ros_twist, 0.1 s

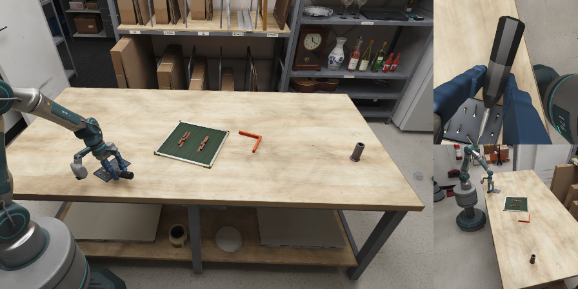R 354 -250 51, -16 -33 -93, -87 50 -3, 33. Base. Camera -473 -708 926, 77 2 -63, 3 -100 1

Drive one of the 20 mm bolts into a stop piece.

twist: {linear: {x: 0.012, y: 0.008, z: 0.005}, angular: {x: 0.00, y: 0.00, z: 0.00}}
gripper: {position: 0.001}
cmd_vel: {linear: {x: 0.000, y: 0.000}, angular: {z: 0.00}}
